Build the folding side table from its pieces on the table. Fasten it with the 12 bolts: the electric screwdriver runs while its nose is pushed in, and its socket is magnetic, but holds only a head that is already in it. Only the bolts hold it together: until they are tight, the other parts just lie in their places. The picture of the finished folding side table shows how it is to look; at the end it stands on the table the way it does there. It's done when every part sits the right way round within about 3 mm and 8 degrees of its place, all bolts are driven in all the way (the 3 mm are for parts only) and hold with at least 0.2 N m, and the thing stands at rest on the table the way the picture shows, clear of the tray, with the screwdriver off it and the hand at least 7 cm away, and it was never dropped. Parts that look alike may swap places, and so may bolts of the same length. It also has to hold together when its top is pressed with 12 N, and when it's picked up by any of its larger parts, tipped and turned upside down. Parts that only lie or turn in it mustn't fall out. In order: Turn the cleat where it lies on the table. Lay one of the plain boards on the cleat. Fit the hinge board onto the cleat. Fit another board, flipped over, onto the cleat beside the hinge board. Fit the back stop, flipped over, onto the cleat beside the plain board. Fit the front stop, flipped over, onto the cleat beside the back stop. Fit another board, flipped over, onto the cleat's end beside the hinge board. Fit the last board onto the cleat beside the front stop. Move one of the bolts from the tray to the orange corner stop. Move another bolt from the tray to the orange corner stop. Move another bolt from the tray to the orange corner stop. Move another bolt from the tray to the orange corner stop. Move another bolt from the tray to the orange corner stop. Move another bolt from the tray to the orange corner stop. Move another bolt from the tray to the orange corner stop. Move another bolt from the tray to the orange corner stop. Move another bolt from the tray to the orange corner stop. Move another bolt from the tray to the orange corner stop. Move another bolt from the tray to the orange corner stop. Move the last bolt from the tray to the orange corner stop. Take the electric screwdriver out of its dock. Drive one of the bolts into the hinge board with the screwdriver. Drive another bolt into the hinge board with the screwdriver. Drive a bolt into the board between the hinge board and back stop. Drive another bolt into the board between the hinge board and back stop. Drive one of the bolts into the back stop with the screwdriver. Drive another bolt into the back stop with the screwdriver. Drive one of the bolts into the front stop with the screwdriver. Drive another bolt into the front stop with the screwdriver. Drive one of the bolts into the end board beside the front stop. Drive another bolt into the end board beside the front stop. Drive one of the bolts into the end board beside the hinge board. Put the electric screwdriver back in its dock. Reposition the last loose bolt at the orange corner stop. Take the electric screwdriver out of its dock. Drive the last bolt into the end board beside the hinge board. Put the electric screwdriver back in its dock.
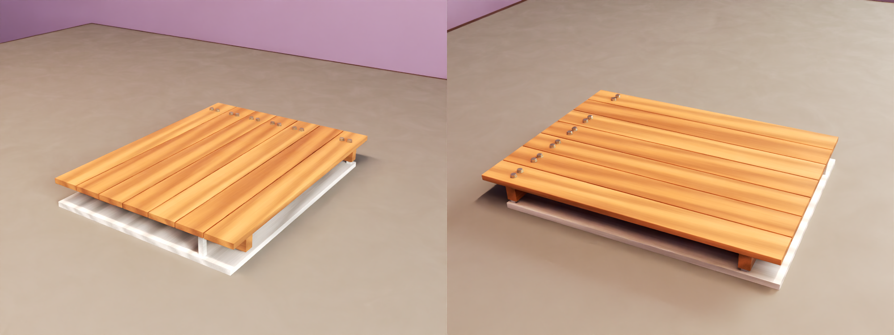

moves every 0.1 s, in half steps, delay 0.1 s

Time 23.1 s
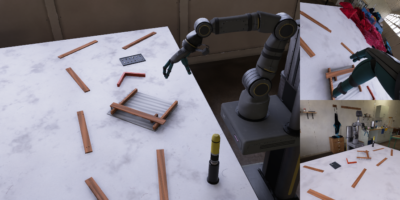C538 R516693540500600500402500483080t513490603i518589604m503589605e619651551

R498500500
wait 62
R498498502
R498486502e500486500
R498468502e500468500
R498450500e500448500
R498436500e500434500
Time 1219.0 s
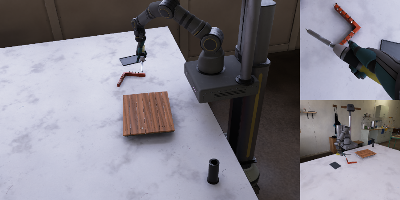C538 R479748668568568474430571502000t556580565i517527568m504522555e512657635

R471484368521462491500
R471478366522462493500
R471472364524460494500
R473466362524460496500
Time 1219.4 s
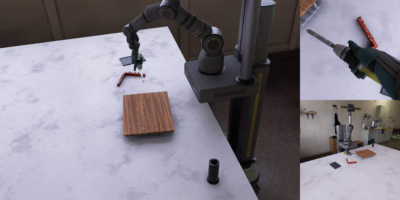C538 R475746651574567493433574497000t556580565i517527568m504522555e512654623

R470466360526460498500
R470468358526462500500
R472470356526462504500
R474470355527462508500
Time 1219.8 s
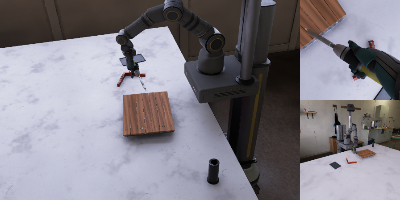C538 R470741628573565521435576493000t556580565i517527568m504522555e517650606

R474470355525460510500
R472470358523460514500e533504422
R472470360523460516500
R472468360521460519500
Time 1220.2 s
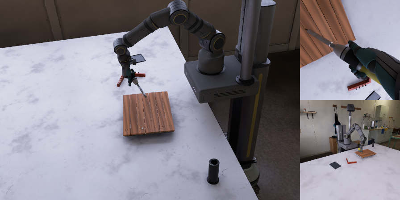C538 R466737609564564542433573490000t556580565i517527568m504522555e520649597

R474468359519460521500
R476468357518460523500
R476470357516460525500
R476468357514460527500
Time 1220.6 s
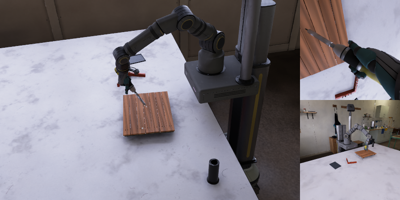C538 R461733588546565561428567483000t556580565i517527568m504522555e525651586

R476470359512460529500
R478468359508460532500
R481472365506462532500
R481474373504462530500
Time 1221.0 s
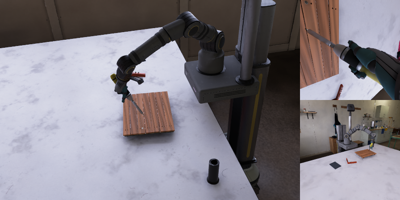C538 R456728566522565573423557472000t556580565i517527568m504522555e529655578

R485486397502468526500
R489498423499476520500
R495508454499486512500
R497512478
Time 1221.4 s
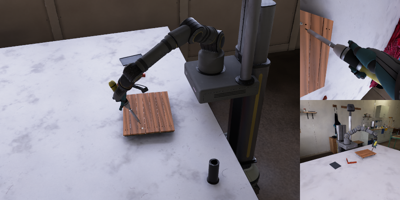C538 R453727550501565576422548460000t556580565i517527567m504522555e532660572

hold
hold
hold
hold
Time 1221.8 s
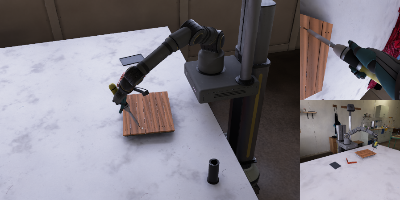C538 R453728549498565576422546458000t556580565i517527567m504522555e533661570

hold
hold
hold
hold
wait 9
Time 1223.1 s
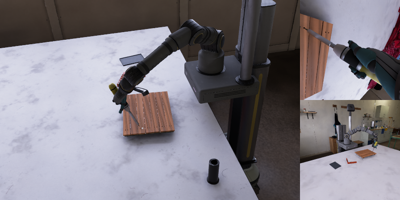C538 R453728549498565576422546458000t556580565i517527567m504522555e533661571

hold
hold
hold
hold
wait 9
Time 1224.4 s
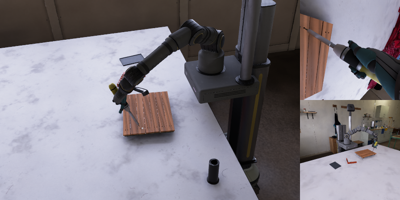C538 R453728549498565576422546458000t556580565i517527567m504522555e533661571

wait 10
R498498502
R496500502
hold
R496500502
hold
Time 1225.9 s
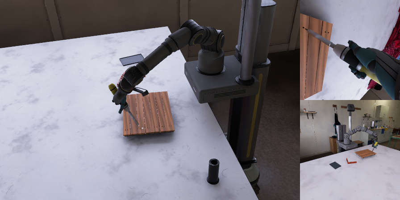C538 R453729549498565576422546458000t556580565i517527567m504522555e532661570

R498498502
hold
hold
hold
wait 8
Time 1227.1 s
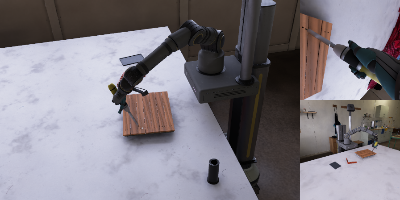C538 R452729549498565576422546458000t556580565i517527567m504522555e532662570

hold
hold
hold
hold
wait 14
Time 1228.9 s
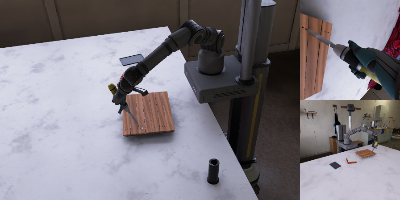C538 R452729549498565576422546458000t556580565i517527567m504522555e532662570

hold
hold
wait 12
R502500502
R508504499
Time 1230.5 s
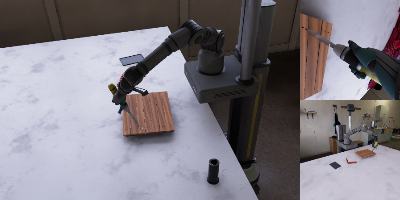C538 R452729549498565576422546458000t556580565i517527567m504522555e532662570

R510508499
R510508497
R506508500
hold
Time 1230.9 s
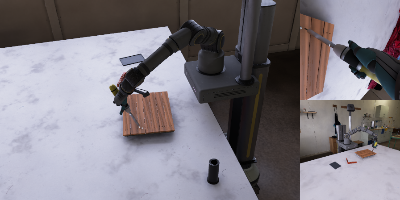C538 R454730548498565576422546458000t556580565i517527567m504522555e533661570

R500504502
hold
R496500502
R496500504
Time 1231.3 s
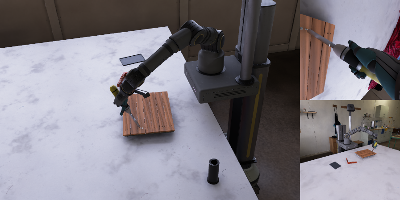C538 R454731548498565576422546458000t556580565i517527567m504522555e533662570

R496500504
R496500504
R494500504
R494500504
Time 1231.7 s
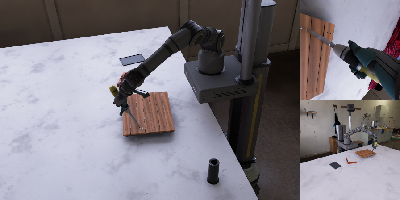C538 R453731549499565576422546458000t556580565i517527567m504522555e532662570

R500496502500500506500
R518486495505500518500i500499492
R535478488510500529500
R547472483515498539500
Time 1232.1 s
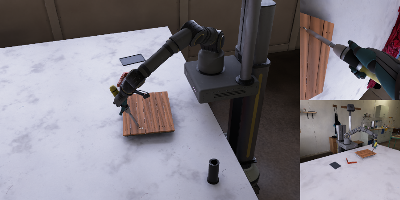C538 R455730548495564577419542459000t556580565i517527567m504522555e536661569

R553472482515500543500e590496466
R555476482515500543500
R557480482515500543500
R557484480517500543500
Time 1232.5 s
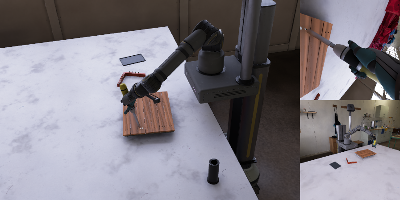C538 R461727546483556581412528462000t556580565i517527567m504522555e546660565

R551486482515500537500
R535490488510500525500
hold
hold
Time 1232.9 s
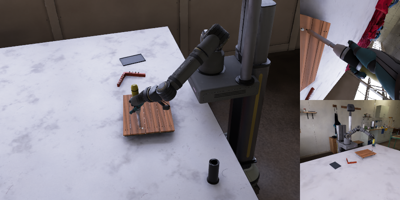C538 R468725543473546585408514463000t556580565i517527567m504522554e557663561

hold
hold
hold
hold
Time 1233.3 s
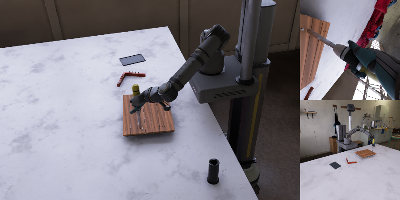C538 R469725543473545585408513464000t556580565i517527567m504522554e558664560

hold
hold
hold
hold
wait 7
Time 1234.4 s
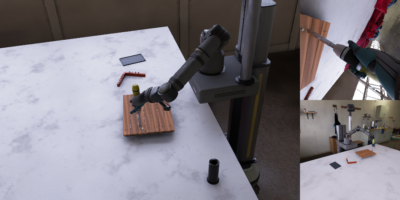C538 R469725543473545585408513464000t556580565i517527567m504522554e558664560

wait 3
R500502502
R500506502
R500512502
R500514502
R500516502
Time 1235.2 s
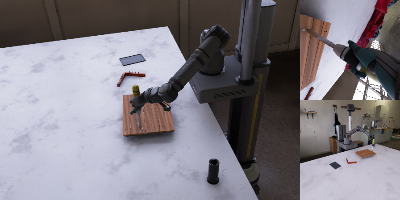C538 R469726543473545585408513464000t556580565i517527567m504522554e558664560

R500518502
R500512502
R500506500
hold
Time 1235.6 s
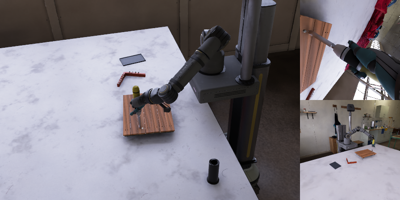C538 R469727543473545585408512463000t556580565i517527567m504522554e558665560

hold
hold
hold
R500506502
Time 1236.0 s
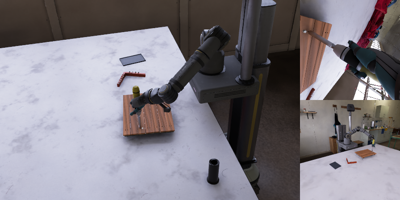C538 R469727543473546585408513463000t556580566i517527567m504522554e558665560

hold
hold
hold
hold
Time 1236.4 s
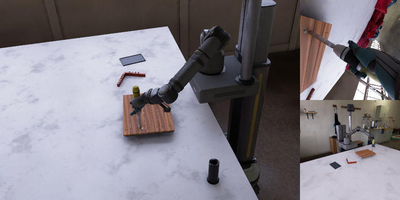C538 R469727543473546585408513463000t556580566i517527567m504522554e558665560

hold
hold
hold
hold
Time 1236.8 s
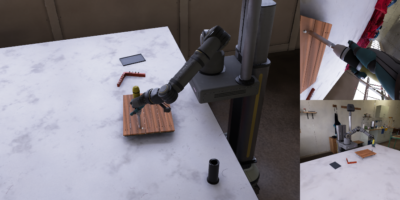C538 R469727543473546585408513463000t556580566i517527567m504522554e558665560

hold
R500506502
hold
hold
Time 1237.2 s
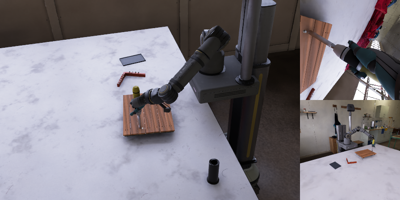C538 R469727543473546585408513463000t556580566i517527567m504522554e558665560

hold
hold
hold
hold
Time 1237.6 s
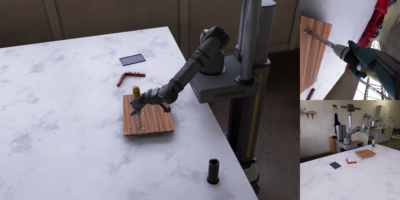C538 R469727543473546585408513463000t556580566i517527567m504522554e558665560

R500506502
hold
hold
hold
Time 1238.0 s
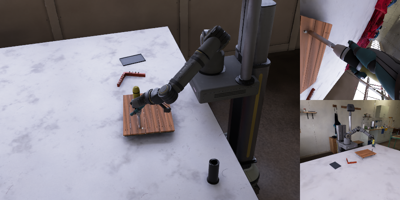C538 R469727543473546585408513463000t556580566i517527567m504522554e558665560

hold
hold
R498506502
hold
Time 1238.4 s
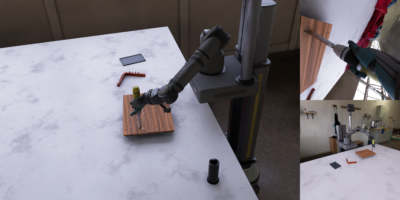C538 R469727543473546585408513463000t556580566i517527567m504522554e558665560

hold
hold
hold
hold
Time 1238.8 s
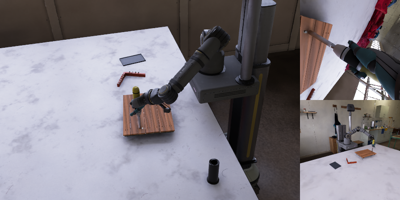C538 R469728543473546585408513463000t556580566i517527567m504522554e558665560

R500506502
hold
hold
hold
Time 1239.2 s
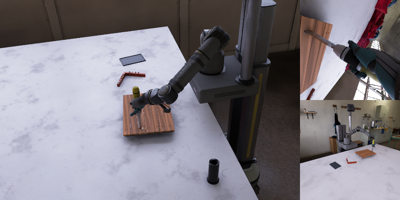C538 R469728543473546585408513463000t556580566i517527567m504522554e558665560

hold
R500504502
hold
hold
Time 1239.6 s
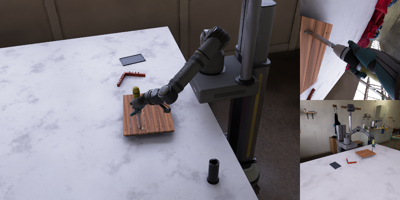C538 R469728543473546585408513463000t556580566i517527567m504522554e558665560

hold
Re463476517
hold
hold
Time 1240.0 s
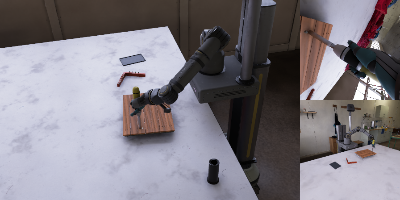C538 R469728543472545585408513463000t556580566i517527567m504522555e555663561

hold
R500506502504500500500
hold
hold
